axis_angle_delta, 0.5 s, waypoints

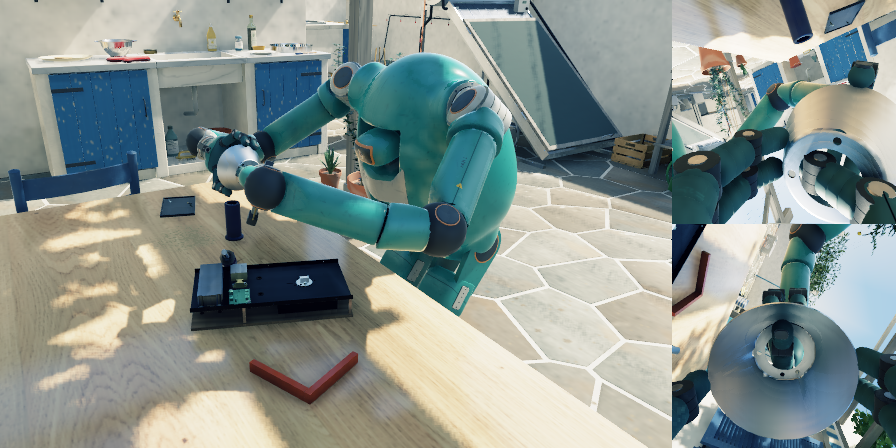R 500 -9 250, -2 100 0, -50 -1 87, 93, tips 0 -58 145, 12 53 146, -12 52 147. L 472 40 236, -34 -91 -24, 84 -41 36, 0, tips 0 9 146, 12 -5 147, -12 -7 146. Base. Camera 892 1031 590, -48 -78 -39, -86 52 1

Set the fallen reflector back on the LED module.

right position: 0.0 0.0 0.0; gripper: 7.7; thumb: 0.0 0.5 0.1; index: 0.0 -0.5 0.0; middle: 0.0 -0.4 0.0
left position: 0.0 0.0 0.0; gripper: 1.6; thumb: 0.0 0.9 -0.1; index: 0.0 -1.1 0.0; middle: 0.0 -0.8 0.0
base: 0.0 0.0 0.0
